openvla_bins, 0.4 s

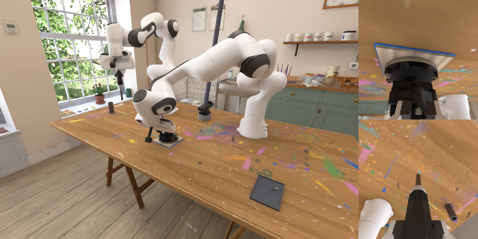R -374 -280 1076, 0 93 37, -100 1 -2, 30. L -104 61 934, 21 57 79, -92 -16 36, 16. Camera 1252, 0 -93 -37

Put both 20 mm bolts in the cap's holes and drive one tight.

128 128 128 128 128 128 0 124 104 102 130 127 126 50
